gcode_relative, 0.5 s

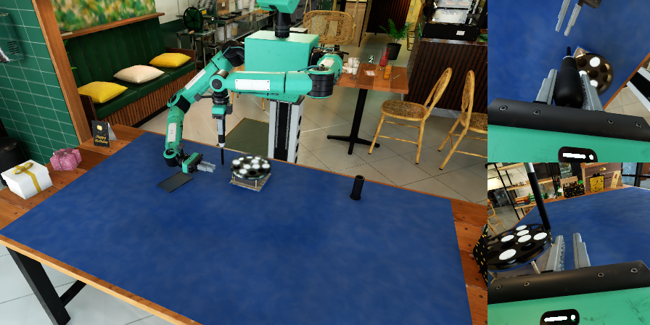R 597 -125 125, -2 100 -3, 100 2 0, 14. L 563 -83 312, 0 -1 -100, -97 -26 0, 35. Base. Camera 1598 478 915, -76 -34 -55, -40 91 0

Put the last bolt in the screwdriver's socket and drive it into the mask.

T2 G91 G1 X-81.2 Y40.1 Z-4.4 A0.4 B-0.5 C0.0 S0.1
